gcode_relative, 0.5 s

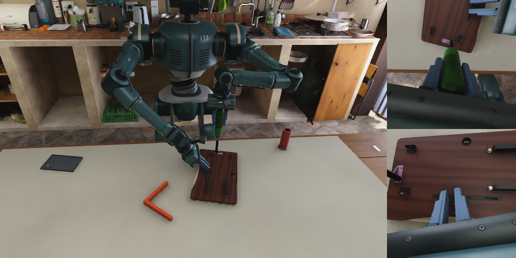R 437 48 791, 1 65 -76, 100 -1 0, 12. L 338 110 950, 0 0 -100, -21 -98 0, 33. Base. Camera 1277 -111 1543, -83 10 -55, 10 99 2

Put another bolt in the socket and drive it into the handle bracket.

T1 G91 G1 X0.0 Y0.0 Z0.0 A0.0 B0.0 C0.0 S11.6
T2 G91 G1 X-10.0 Y1.7 Z38.6 A0.0 B0.0 C0.0 S0.1
